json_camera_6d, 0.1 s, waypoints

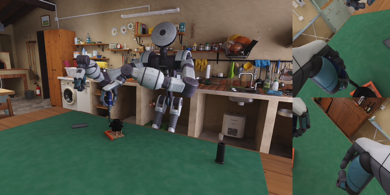R -479 -46 1239, -3 98 21, -6 21 -98, 0, tips 24 46 134, 27 71 136, 8 54 93. L -254 41 1162, -5 98 19, 86 -6 52, 27, tips 21 -34 153, 33 -80 154, 9 -82 154. Base. Camera 531, 2 -98 -21
{"right": {"position": [-0.479, -0.046, 1.239], "rotation": [0.997, 0.042, -0.057, -0.064, 0.206, -0.976], "gripper": 0.000, "thumb": [0.024, 0.046, 0.134], "index": [0.027, 0.071, 0.136], "middle": [0.008, 0.054, 0.093]}, "left": {"position": [-0.254, 0.041, 1.162], "rotation": [-0.516, -0.194, 0.834, 0.855, -0.056, 0.516], "gripper": 0.027, "thumb": [0.021, -0.034, 0.153], "index": [0.033, -0.080, 0.154], "middle": [0.009, -0.082, 0.154]}, "base": [0.000, 0.000, 0.000]}

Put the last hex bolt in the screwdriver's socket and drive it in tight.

{"right": {"position": [-0.479, -0.046, 1.239], "rotation": [0.998, 0.038, -0.056, -0.063, 0.201, -0.978], "gripper": 0.000, "thumb": [0.024, 0.046, 0.133], "index": [0.027, 0.071, 0.136], "middle": [0.008, 0.054, 0.093]}, "left": {"position": [-0.254, 0.040, 1.162], "rotation": [-0.516, -0.194, 0.835, 0.855, -0.056, 0.515], "gripper": 0.011, "thumb": [0.024, -0.062, 0.144], "index": [0.031, -0.069, 0.150], "middle": [0.009, -0.068, 0.149]}, "base": [0.001, 0.000, 0.000]}
